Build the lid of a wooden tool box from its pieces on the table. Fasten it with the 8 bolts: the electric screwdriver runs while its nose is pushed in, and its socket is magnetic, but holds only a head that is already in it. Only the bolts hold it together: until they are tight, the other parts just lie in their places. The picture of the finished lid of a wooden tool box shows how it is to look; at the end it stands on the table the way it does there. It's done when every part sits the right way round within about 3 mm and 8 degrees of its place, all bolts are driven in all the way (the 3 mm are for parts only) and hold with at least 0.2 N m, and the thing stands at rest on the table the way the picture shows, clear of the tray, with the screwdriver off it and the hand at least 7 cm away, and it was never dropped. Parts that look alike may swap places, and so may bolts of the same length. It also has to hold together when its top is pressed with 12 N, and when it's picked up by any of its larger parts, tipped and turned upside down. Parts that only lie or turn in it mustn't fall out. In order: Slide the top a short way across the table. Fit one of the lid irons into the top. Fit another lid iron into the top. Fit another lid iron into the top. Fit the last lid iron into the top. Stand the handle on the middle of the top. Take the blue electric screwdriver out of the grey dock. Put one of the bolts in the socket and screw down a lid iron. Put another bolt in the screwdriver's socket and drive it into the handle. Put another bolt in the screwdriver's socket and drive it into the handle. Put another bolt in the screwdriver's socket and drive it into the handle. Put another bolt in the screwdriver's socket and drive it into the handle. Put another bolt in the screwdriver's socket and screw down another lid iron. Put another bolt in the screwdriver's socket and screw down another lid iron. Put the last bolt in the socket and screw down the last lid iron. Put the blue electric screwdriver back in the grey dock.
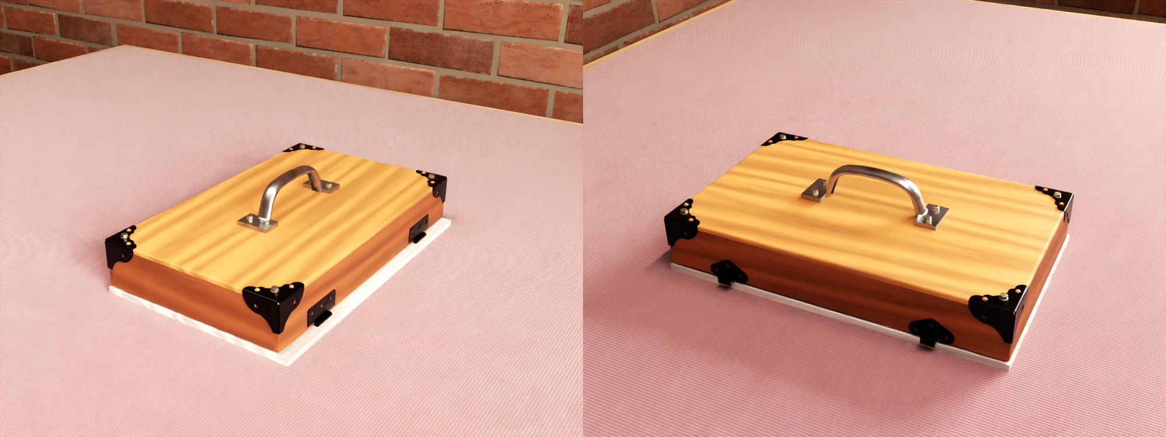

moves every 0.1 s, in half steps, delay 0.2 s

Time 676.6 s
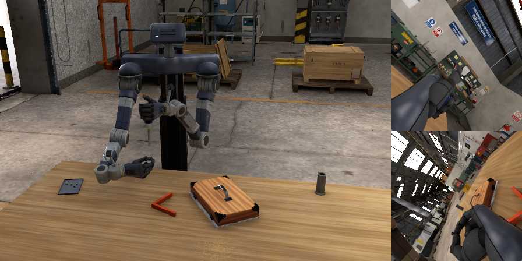C520 R448690671571483568570503428000t518539606i520551608m507545563r490543556l478542551e399687730 L431628668402491483481517597000t564404579i521460576m505462576r489465574l471454576e503697746

L502536504
L501528501
L502520504
R500498503 L500508506
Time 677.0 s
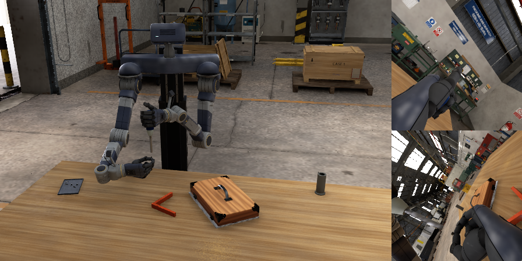C520 R448690670571483568570503428000t518539606i520551608m507545563r490543556l478542551e399687730 L431637669402492483482517597000t564404579i521460576m505462576r489465574l471454576e507700752

hold
L500498503
hold
hold
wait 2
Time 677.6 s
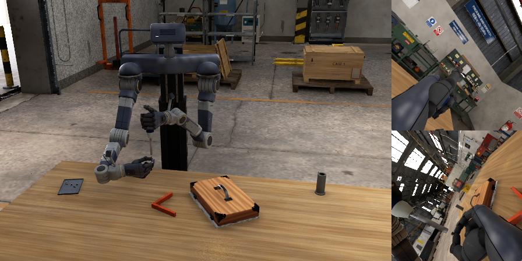C520 R448690670571483568570503428000t518539606i520551608m507545563r490543556l478542551e399687730 L431638670402492483482517597000t564404579i521460576m505462576r489465574l471454576e507700753

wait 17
Ri501496497
hold
hold
Rt501504498
hold
Ri500495497
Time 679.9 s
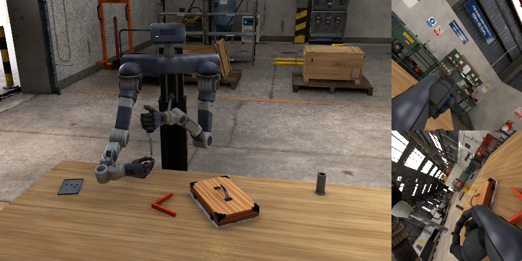C520 R448690670571483568570503428000t518539606i520551608m507545563r490543556l478542551e399687730 L431638670402492483482517597000t564404579i521460576m505462576r489465574l471454576e507700753

hold
hold
Ri500496497
hold
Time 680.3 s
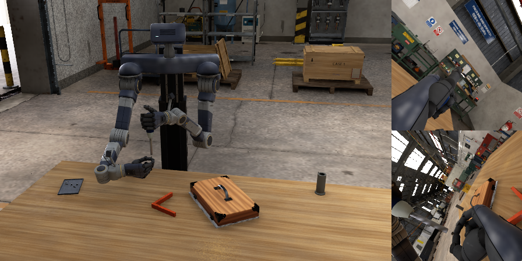C520 R448690670571483568570503428000t518539606i520551608m507545563r490543556l478542551e399687730 L431638670402492483482517597000t564404579i521460576m505462576r489465574l471454576e507700753

hold
hold
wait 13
L500502503
L499508501
